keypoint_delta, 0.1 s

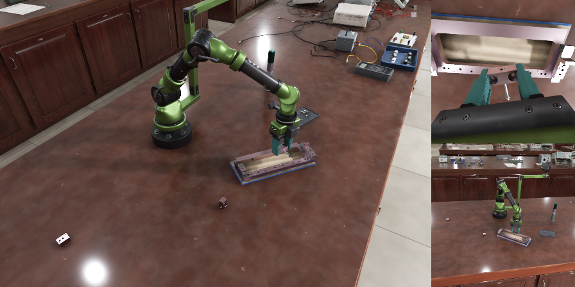R 221 725 853, 0 100 0, 83 0 55, 46. Camera 1572, -1 63 77, 100 2 0

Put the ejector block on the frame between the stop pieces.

R495508483507500510498500485
